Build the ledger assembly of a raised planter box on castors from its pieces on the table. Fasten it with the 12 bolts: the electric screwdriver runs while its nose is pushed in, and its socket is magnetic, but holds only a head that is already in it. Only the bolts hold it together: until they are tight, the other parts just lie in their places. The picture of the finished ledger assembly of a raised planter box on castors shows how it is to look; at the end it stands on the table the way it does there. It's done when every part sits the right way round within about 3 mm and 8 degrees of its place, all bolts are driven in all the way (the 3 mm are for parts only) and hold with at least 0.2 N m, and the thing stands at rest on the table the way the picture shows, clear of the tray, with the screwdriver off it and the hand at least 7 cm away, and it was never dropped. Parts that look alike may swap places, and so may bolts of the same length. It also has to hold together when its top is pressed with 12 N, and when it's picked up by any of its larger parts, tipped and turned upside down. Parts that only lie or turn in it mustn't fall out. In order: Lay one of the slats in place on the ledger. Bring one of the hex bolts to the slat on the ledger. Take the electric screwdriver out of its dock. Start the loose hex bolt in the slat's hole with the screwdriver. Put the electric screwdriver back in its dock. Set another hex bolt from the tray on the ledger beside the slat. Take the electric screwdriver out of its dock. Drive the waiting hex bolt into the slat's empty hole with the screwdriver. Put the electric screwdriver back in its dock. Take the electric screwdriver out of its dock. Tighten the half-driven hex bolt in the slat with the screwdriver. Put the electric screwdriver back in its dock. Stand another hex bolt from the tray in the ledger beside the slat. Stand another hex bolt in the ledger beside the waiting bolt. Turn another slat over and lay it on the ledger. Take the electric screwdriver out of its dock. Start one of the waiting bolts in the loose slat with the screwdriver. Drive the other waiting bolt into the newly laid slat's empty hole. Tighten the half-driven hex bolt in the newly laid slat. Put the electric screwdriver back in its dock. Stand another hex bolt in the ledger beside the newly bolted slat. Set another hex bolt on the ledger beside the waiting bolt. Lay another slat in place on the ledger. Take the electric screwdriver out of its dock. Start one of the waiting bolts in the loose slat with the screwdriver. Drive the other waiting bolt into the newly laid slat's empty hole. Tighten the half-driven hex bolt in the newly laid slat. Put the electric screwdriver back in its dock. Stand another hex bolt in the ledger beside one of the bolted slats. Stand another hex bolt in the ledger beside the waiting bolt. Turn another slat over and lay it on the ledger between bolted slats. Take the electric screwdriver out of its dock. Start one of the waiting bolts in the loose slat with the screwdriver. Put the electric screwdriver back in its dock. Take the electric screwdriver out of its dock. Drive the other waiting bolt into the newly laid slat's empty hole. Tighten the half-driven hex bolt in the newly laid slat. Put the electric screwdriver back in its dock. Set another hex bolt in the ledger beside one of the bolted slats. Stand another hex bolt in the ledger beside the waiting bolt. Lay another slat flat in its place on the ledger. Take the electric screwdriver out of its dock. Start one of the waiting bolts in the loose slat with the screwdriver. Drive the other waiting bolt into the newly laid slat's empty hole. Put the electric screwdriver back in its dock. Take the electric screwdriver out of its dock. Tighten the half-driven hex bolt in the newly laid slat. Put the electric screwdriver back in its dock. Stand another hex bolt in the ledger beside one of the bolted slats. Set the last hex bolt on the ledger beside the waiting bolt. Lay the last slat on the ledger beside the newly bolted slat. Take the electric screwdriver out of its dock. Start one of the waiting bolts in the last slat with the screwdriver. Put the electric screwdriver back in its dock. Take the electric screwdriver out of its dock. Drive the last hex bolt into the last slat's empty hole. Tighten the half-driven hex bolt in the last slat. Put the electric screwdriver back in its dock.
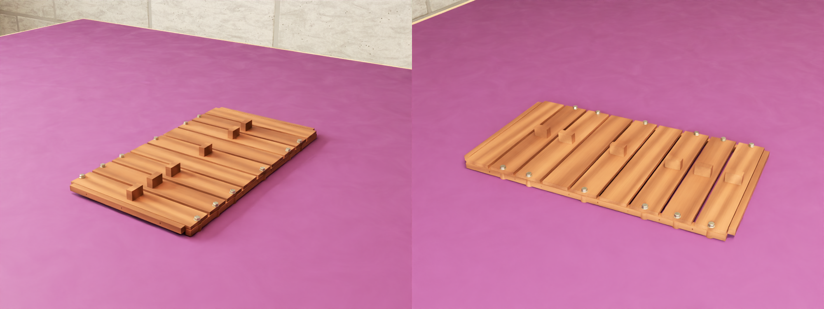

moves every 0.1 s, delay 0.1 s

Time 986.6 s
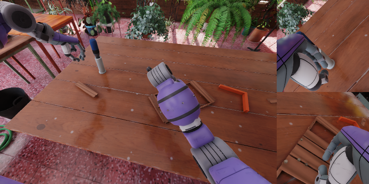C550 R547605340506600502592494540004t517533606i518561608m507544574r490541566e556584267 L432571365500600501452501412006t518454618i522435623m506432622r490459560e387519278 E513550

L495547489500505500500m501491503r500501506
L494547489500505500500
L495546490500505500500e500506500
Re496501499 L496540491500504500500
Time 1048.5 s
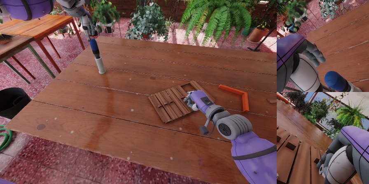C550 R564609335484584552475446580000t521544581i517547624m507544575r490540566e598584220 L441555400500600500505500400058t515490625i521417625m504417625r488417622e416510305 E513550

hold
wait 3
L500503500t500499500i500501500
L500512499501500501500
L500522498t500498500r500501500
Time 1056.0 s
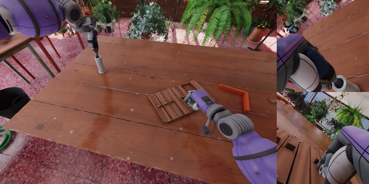C550 R564608335485584552475446580000t521544581i517547624m507544575r490540566e598584220 L441569399498600502504502400026t514474624i521431625m504436624r488436622e414515305 E513550

L501463498
L501466498500499500500m501505498
L501470499
L501480499
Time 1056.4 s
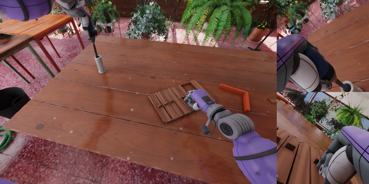C550 R563607335485584552475446580000t521544581i517547624m507544575r490540566e598584220 L441554399498600502504502400025t514474624i521431625m504436624r488436622e414509304 E513550

hold
Lt505469489
hold
hold
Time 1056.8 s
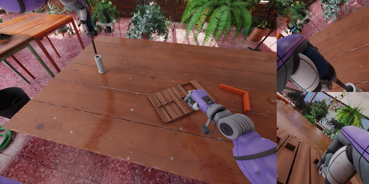C550 R564607335485584552475446580000t521544581i517547624m507544575r490540566e598584220 L442549398498600502505502400026t514474624i521431625m504436624r488436622e415507304 E513550

hold
L501498500m500505498
L505497498500502500500
L512495494500505500500
L524498489500509500500
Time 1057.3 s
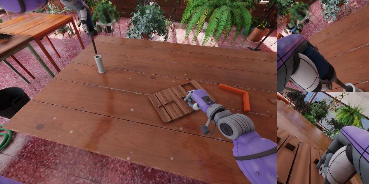C550 R564607335485584552475446580000t521544581i517547624m507544575r490540566e598584220 L443549398498600502504502400025t515474624i521431625m504436624r488436622e415507304 E513550

L535504484500513499500e497498498
L541509482499516499500
L543510480499516499500
L543511479499516500500
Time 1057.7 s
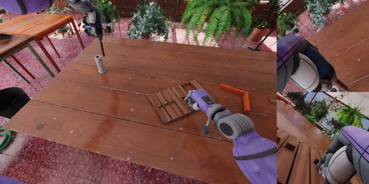C550 R564607335485584552475446580000t521544581i517547624m507544575r490540566e598584220 L456550392499600502486502401025t515474624i521431625m504436624r488436622e414507303 E513550

L544510479500517499500e504502503
L545510479499517499500
L544510479499516499500
L543510480499516499500
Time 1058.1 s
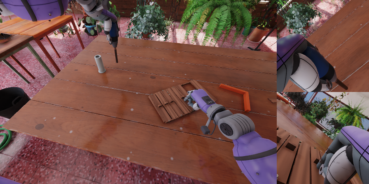C550 R563607335484584552475446580000t521544581i517547624m507544575r490540566e599584220 L475555383499600502462501408025t515474624i521431625m504436624r488436622e416508304 E513550

L545512479500517499500t505470489e513502508
L544511479500516499500
L545510479499516499500
L544512480499516500500
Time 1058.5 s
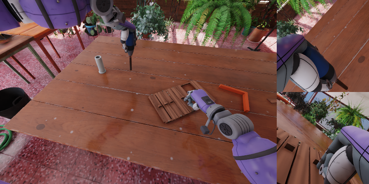C550 R564608335485584552475445580000t521544581i517547624m507544575r490540566e598584220 L494561375501600501441502419025t515474624i521431625m504436624r488436622e421511308 E513550

L544510480500517500500e522505509
L544510478499517499500
L544510478499516499500
L544510480500516499500t504470489e527507509
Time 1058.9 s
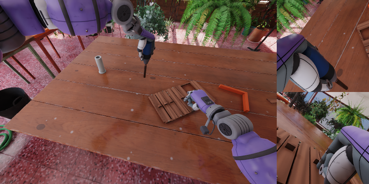C550 R564608335485584552475446580000t521544581i517547624m507544575r490540566e598584220 L513566366501600500423501437025t515474624i521431625m504436624r488436622e430514312 E513550

Re501502500 L544510480500517499500
L542508481499516500500
L542507480500515499500
L533511483499512500500
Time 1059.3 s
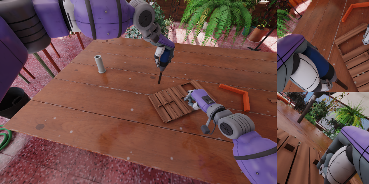C550 R563607335485584552475445580000t521544581i517547624m507544575r490540566e598583220 L530569358501600499411501455025t515474624i521431625m504436624r488436622e443515316 E513550

L525505488500509499500
L513502494500505499500
hold
L500499500
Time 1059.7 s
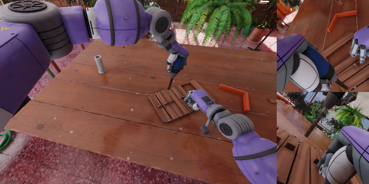C550 R563608335485584552475446580000t521544581i517547624m507544574r490540566e598584220 L543573352501600499405501470025t515474624i521431625m504436624r488436622e452520317 E513550

hold
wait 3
L499500499
L499502499
L498504499
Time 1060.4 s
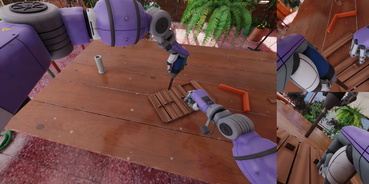C550 R564608335485584552475446580000t521544581i517547624m507544575r490540566e598584220 L543574352502600499405501470025t515474624i521431625m504436624r488436622e452520317 E513550

L498504499
L498503498
L498503498
L498503499t503470489
